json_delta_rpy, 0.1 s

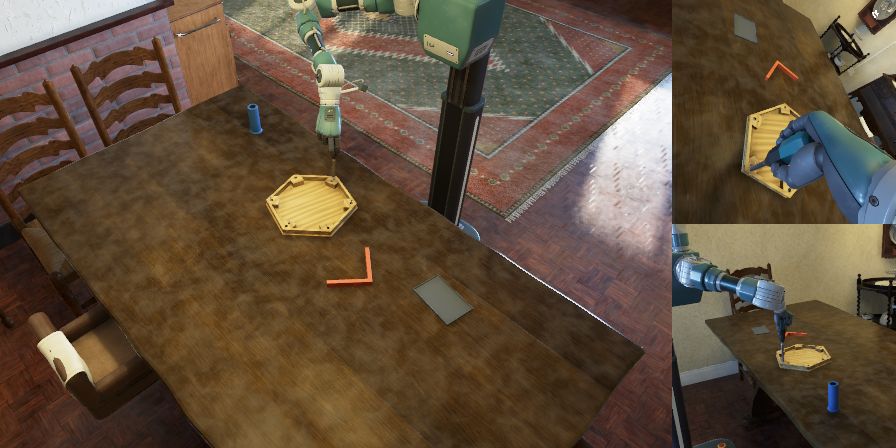R 454 -97 943, -8 -9 -99, 70 70 -12, 25, tips 15 26 124, 24 65 125, 7 67 125, -10 43 56, -22 42 51. Base. Camera 1360 918 2011, -46 -51 -72, -73 68 -2

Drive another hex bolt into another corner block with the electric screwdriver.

{"arm": {"position": {"x": -7.0, "y": -8.0, "z": 0.7}, "rotation": {"roll": 2.9, "pitch": -2.3, "yaw": 0.4}, "grip": 0.11}}
